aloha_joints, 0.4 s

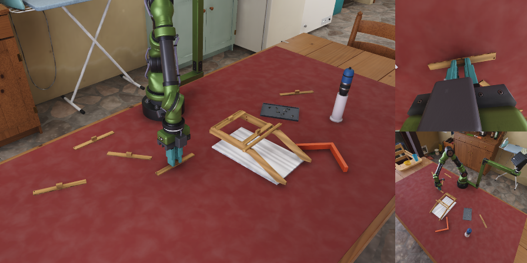R joints 35 25 2 124 -11 36 -38, 285 -185 18, 0 -1 -100, -4 -100 1, 18. Camera 985 -755 771, -59 56 -58, 69 73 1
[0.611, 0.429, 0.041, 2.166, -0.198, 0.635, -0.662, 0.19]

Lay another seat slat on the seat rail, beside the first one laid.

[0.610, 0.412, 0.042, 2.164, -0.203, 0.657, -0.668, 0.16]
